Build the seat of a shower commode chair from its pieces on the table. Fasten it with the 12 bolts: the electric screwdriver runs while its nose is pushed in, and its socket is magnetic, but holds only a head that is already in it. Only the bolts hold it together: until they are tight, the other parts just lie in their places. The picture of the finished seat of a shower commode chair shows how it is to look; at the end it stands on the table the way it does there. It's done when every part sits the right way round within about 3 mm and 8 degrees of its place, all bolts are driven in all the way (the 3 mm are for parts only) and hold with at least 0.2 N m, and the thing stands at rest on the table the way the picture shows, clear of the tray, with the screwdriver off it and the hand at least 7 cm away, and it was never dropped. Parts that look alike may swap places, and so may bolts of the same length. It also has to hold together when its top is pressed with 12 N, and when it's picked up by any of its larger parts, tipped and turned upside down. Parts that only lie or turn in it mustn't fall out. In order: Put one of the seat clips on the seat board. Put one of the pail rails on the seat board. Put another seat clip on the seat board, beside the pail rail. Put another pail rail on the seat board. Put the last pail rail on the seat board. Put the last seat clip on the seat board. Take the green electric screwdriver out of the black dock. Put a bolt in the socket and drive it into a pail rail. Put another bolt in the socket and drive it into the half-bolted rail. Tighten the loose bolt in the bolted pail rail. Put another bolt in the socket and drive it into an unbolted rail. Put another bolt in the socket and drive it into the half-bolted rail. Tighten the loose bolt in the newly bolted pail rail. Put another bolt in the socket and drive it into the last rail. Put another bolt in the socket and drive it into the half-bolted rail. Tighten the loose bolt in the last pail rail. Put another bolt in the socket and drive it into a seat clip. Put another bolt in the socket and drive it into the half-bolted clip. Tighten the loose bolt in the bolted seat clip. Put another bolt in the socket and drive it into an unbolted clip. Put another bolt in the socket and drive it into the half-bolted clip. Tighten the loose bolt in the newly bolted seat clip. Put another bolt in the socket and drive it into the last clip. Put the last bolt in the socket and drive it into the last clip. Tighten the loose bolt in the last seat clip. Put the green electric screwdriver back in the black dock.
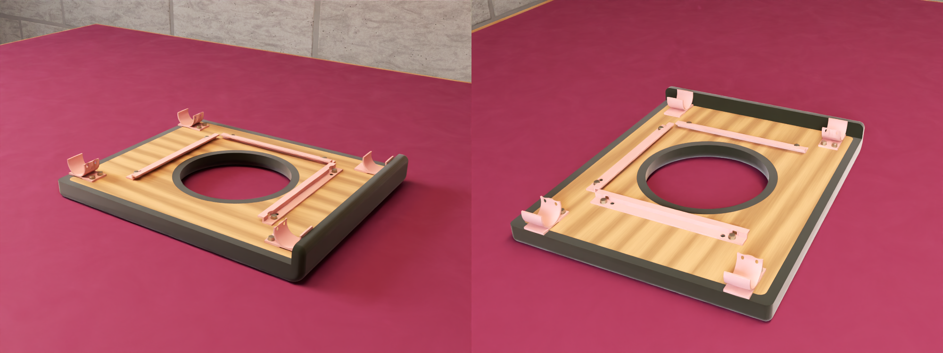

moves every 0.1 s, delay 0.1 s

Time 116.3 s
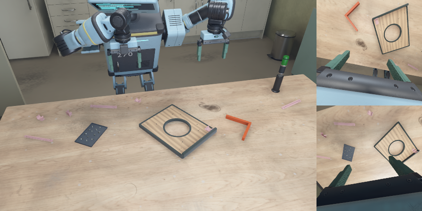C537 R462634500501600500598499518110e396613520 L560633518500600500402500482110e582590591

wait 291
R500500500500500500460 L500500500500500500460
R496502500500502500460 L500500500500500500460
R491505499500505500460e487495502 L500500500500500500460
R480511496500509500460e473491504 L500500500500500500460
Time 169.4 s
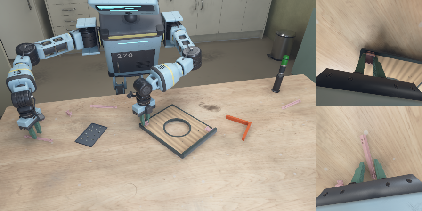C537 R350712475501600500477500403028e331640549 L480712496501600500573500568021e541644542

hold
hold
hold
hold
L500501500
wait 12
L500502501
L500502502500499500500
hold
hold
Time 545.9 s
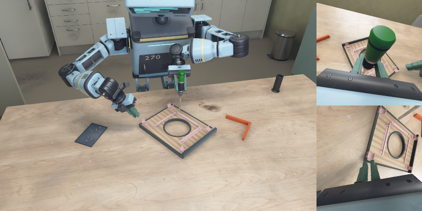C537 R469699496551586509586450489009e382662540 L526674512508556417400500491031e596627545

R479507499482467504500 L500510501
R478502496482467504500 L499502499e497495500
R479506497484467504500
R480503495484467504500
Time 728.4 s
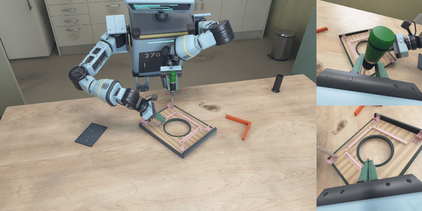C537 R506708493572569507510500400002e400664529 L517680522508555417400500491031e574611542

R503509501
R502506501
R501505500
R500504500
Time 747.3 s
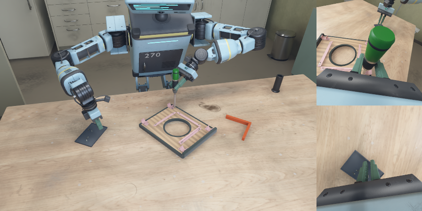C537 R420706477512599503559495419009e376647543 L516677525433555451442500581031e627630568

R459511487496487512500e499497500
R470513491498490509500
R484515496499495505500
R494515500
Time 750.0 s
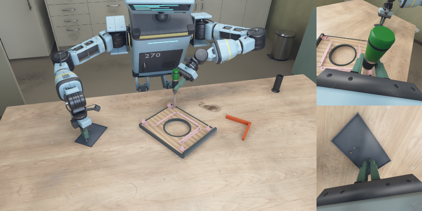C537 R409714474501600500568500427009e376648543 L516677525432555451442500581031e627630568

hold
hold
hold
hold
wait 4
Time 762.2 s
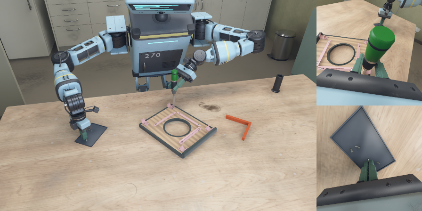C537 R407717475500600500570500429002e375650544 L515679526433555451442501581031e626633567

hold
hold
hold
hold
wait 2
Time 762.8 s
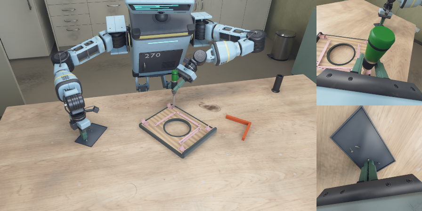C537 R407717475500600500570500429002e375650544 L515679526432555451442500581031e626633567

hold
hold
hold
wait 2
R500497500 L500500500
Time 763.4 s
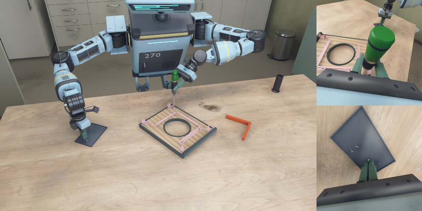C537 R407717475500600500570500429002e375650544 L515679526432555451442500581031e626633567

R500491500 L500501500
R502482500 L500502500
R505475501500501499500e499489500 L500504500
R515477502501503497500 L500506500
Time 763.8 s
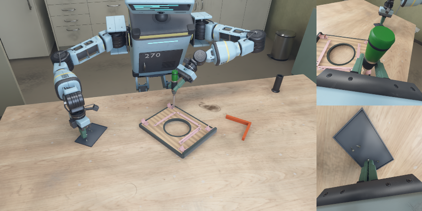C537 R408710475501600499570499428002e374647545 L515680526432555451442500581031e626633567

R527483503501505494500 L500507500
R539493506502507491500 L500507500
R544496508502509489500
R547499509503510488500
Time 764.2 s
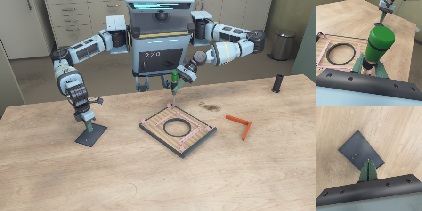C537 R420705477511599501563494423002e376647543 L515680526432555451442501581031e626634567

R549499509503510488500e505503494 L500505499
R551499510503510488500
R551498511504510488500 L500505500501500500500
R551497510504509488500
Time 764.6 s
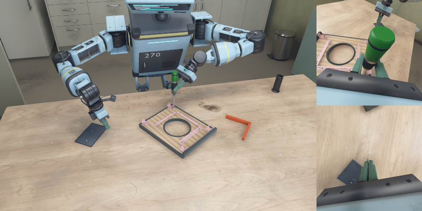C537 R444705482530595503547488413002e379649540 L515681526432555451442500581031e626634567

R552496508504509488500 L499506500
R551496507505509488500
R550498508506509488500e514507489
R550499509506509489500 L500506500
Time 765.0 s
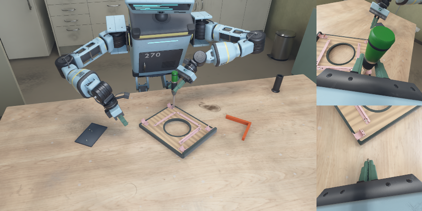C537 R463703485545589504535487407002e384653536 L515681526432555451442501581031e626634567

R549498510506508489500 L500507500
R549498510506508488500
R548497508506508488500
R547498507507508489500 L499507499
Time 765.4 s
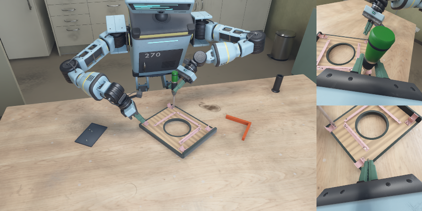C537 R485702490560580506521491403002e391658532 L515681526432555451442501581031e626635567

R545500507507507490500e518511492
R537505506506506491500 L499507500
R528511504504504494500
R518516503502502497500
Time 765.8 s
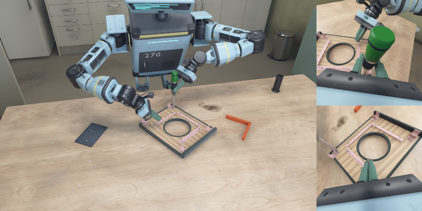C537 R502703493570571507511499401002e399664529 L515681526432555451442501581031e626635567

R511516502
R505514501
R503509500
R501507500
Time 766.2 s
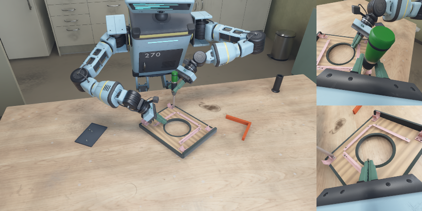C537 R507709494572569507510500400002e401667529 L515681526432555451442501581031e626635567

R500506500
R499505500
R500503499
R500503499500500500500
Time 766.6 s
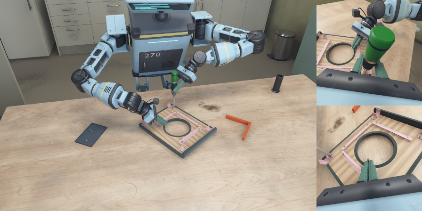C537 R507711494572569507510499400002e401668530 L515681526432555451442501581031e626635567

hold
hold
hold
hold
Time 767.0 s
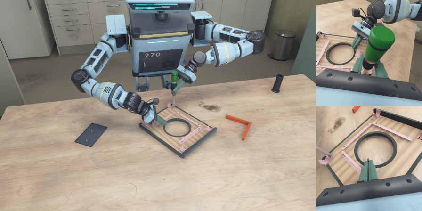C537 R507711494572569507510499400002e401668530 L515681526433555451442501581031e626635567

hold
L499506500
hold
hold
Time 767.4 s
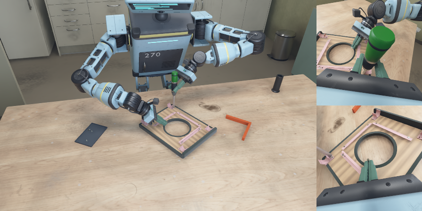C537 R507711494572569506510499400002e401668530 L515681526433555451442501581031e626635567

hold
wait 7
L499502500
L499498500
L500494499
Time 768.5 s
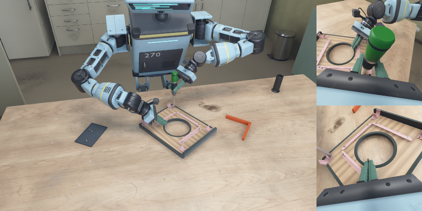C537 R507711494572569507510499400002e401668530 L515680526433555451442501581031e626634567

L500493499
R499503500 L501490499
L501491499
L499494497
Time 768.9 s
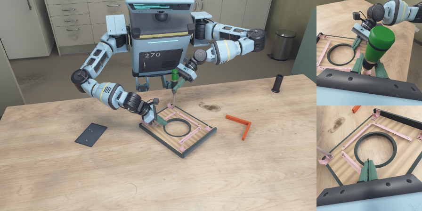C537 R507711494572569506510499400002e401668530 L515677526432556452442500581031e626631568

L497497495
L496500494e495496495
L496502495
L497503497
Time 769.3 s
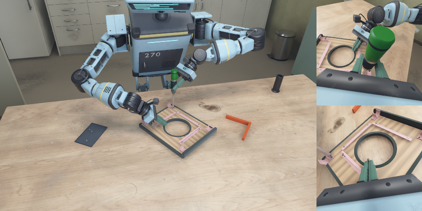C537 R507711494572569506510499400002e401668530 L514677524432556452442500581031e625630566

L498504499
L498502501
hold
L499500502
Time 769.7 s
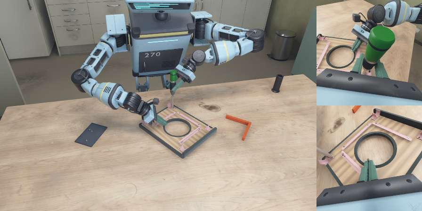C537 R507711494572569506510499400002e401668530 L513678524432556452442500581031e624631565

L500501501
L501501500
hold
L500501500
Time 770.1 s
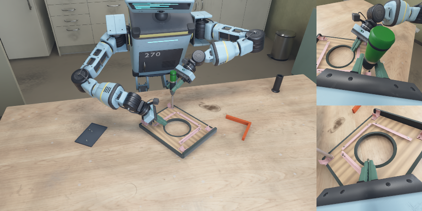C537 R507711494572569506510499400002e401668530 L513679524432556452442500581031e624632565

L499502500
L499503500
L500504500
L500505500
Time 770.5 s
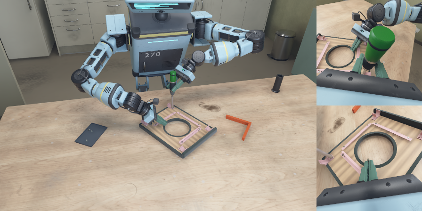C537 R507711494572569506510499400002e401668530 L513679524432555451442500581031e624633565

L500506500
L500506500
L500507499
L500506500
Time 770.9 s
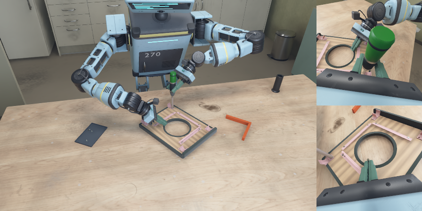C537 R507711494572569506510499400002e401668530 L513681524432555451442500581031e624634565

hold
L500505500
hold
L500505499
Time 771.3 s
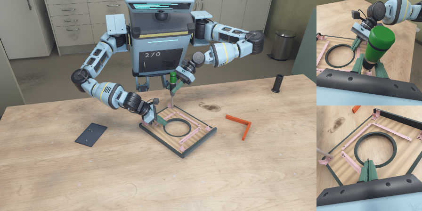C537 R507711494572569506509499400002e401668530 L513681524432555451442501581031e624634565

L500505499
L500506499
hold
hold
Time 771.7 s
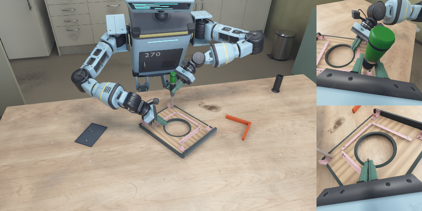C537 R507711494572569506509499400002e401668530 L513681524432555451442500581031e624634565

L500506500
hold
hold
hold
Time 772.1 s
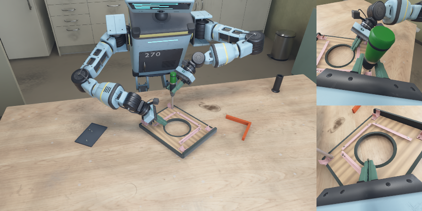C537 R507711494572569506509499400002e401668530 L513681524432555451442501581031e624635565

hold
hold
hold
hold
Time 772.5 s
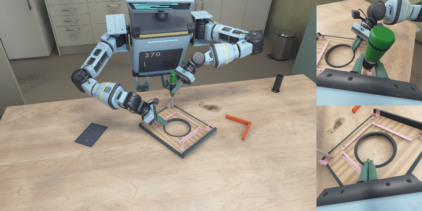C537 R507711494572569506509499400002e401668530 L513681524433555451441500581031e624635565

hold
hold
hold
hold
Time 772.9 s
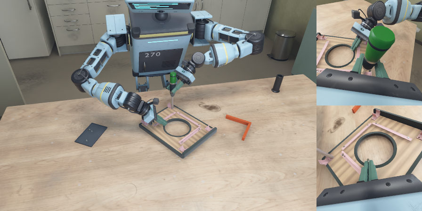C537 R507711494572569506509499400002e401668530 L513681524432555451442501581031e624635565

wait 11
L500504499
L500501499
L500497499
L500494499
L500491498
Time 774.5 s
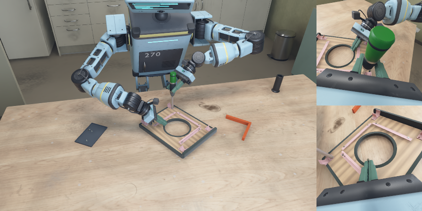C537 R507711494572569506510499400002e401668530 L513680524432556452442500581031e624633565

L501485498
R499501500 L502485499
R500496500 L502486500
R499488501501501500500 L501486497502498500500
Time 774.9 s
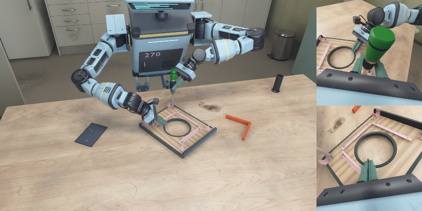C537 R507711494572569507510499400002e401667530 L513675523432556452442500581031e624628566

R495477502504503500500 L501485492507493500500e493478497
R488471507510505500500e486485500 L503487486512487500500
R478469514518510499500 L505492479517480499500e484477490
R475478519522511499500 L506498477520475499500
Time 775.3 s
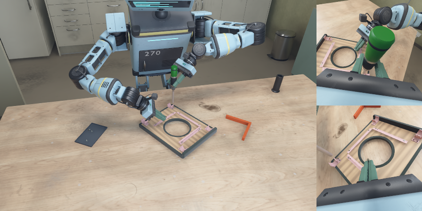C537 R502700497573568510501515401002e395662531 L515670518442565450428487568031e620620563

R486483513515508499500 L504493476519473499500
R498497509509504499500 L505497476518472500500e475483484
R505504504504502500500 L506498475516470500500
R505504501 L506496475515469499500
